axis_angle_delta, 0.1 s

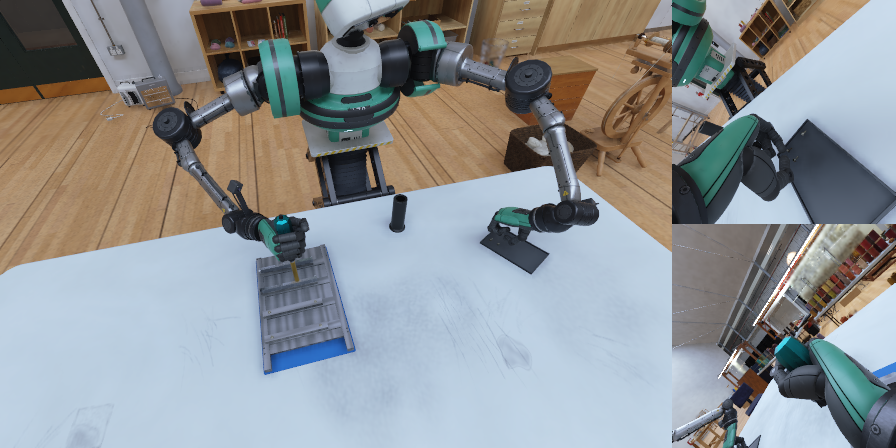R 494 -201 211, 19 98 8, 96 -20 19, 0, tips 36 64 103, 20 36 72, 6 35 72, -9 30 69, -20 28 68. L 489 300 31, -4 -12 -99, 97 22 -7, 0, tips 17 -37 106, 18 -57 108, 6 -44 74, -10 -40 66, -21 -39 59. Base. Camera 958 -240 694, -69 13 -71, 23 97 -5

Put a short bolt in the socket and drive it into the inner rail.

right position: 0.1 0.1 -0.5; rotation: 0.71 0.70 -0.07 0.3; thumb: -0.2 1.0 -0.6; index: 0.0 0.6 -1.9; middle: -0.1 0.8 -2.2; ring: -0.2 1.1 -2.3; little: -0.1 1.1 -2.2
left position: 0.1 0.0 0.0; rotation: 0.19 0.98 -0.05 0.1; thumb: 0.0 0.0 0.0; index: 0.0 0.0 0.0; middle: 0.0 0.0 0.0; ring: 0.0 0.0 0.0; little: 0.0 0.0 0.0
base: 0.0 0.0 0.0
